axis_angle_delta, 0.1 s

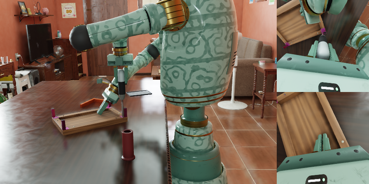R 462 63 26, 45 38 -81, 63 -77 -1, 4. L 318 99 204, 1 -2 -100, -95 -30 0, 32. Base. Camera -227 1250 483, 36 -90 -26, -93 -37 -3

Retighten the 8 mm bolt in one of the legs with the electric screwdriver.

right position: 0.0 0.0 -0.3; rotation: -0.57 0.82 0.01 0.3; gripper: 0.7
left position: 0.0 0.0 -0.4; rotation: -0.81 0.59 0.03 0.2; gripper: 2.3
base: 0.0 0.0 0.0
